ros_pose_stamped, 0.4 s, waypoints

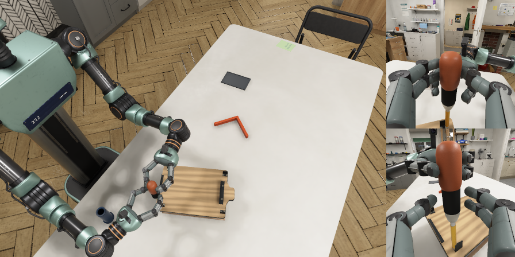R 631 -63 217, 18 98 -1, 98 -18 1, 43, tips 0 -31 145, 12 30 147, -12 30 147. L 632 -51 265, 16 -99 -4, -99 -16 0, 27, tips 0 22 145, 12 -23 146, -12 -23 146. Base. Camera 949 -234 1088, -32 46 -83, 86 51 -5
right_pose: {position: {x: 0.6313, y: -0.0634, z: 0.2172}, orientation: {x: -0.545, y: -0.456, z: -0.542, w: 0.448}}
right_gripper: {position: 0.0435}
right_thumb: {thumb_x: 0.0000, thumb_y: -0.0307, thumb_z: 0.1454}
right_index: {index_x: 0.0115, index_y: 0.0298, index_z: 0.1467}
right_middle: {middle_x: -0.0115, middle_y: 0.0300, middle_z: 0.1467}
left_pose: {position: {x: 0.6323, y: -0.0508, z: 0.2647}, orientation: {x: 0.548, y: -0.468, z: 0.528, w: 0.450}}
left_gripper: {position: 0.0273}
left_thumb: {thumb_x: 0.0000, thumb_y: 0.0218, thumb_z: 0.1452}
left_index: {index_x: 0.0115, index_y: -0.0226, index_z: 0.1459}
left_middle: {middle_x: -0.0115, middle_y: -0.0227, middle_z: 0.1458}
base: {forward: 0.0000, left: 0.0000, turn_left: 0.000}

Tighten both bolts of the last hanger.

right_pose: {position: {x: 0.6354, y: -0.0620, z: 0.2170}, orientation: {x: -0.546, y: -0.459, z: -0.544, w: 0.442}}
right_gripper: {position: 0.0436}
right_thumb: {thumb_x: 0.0000, thumb_y: -0.0306, thumb_z: 0.1453}
right_index: {index_x: 0.0115, index_y: 0.0299, index_z: 0.1466}
right_middle: {middle_x: -0.0115, middle_y: 0.0301, middle_z: 0.1467}
left_pose: {position: {x: 0.6354, y: -0.0493, z: 0.2652}, orientation: {x: 0.548, y: -0.468, z: 0.528, w: 0.450}}
left_gripper: {position: 0.0127}
left_thumb: {thumb_x: 0.0000, thumb_y: -0.0119, thumb_z: 0.1273}
left_index: {index_x: 0.0115, index_y: 0.0037, index_z: 0.1347}
left_middle: {middle_x: -0.0115, middle_y: 0.0038, middle_z: 0.1353}
